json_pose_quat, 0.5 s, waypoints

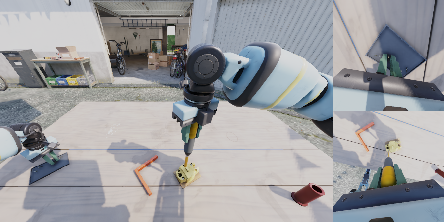R 449 -75 305, 0 0 -100, 48 -88 0, 31. L 544 590 21, 0 0 -100, -92 39 0, 11. Base. Camera 207 0 559, 83 0 -56, 0 -100 0
{"right": {"position": [0.449, -0.075, 0.305], "rotation": [0.000, 0.969, 0.246, 0.001], "gripper": 0.031}, "left": {"position": [0.544, 0.590, 0.021], "rotation": [0.002, 0.553, -0.833, 0.001], "gripper": 0.011}, "base": [0.000, 0.000, 0.000]}

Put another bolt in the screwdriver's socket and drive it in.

{"right": {"position": [0.449, -0.075, 0.306], "gripper": 0.000}, "left": {"position": [0.549, 0.602, 0.039], "gripper": 0.032}}
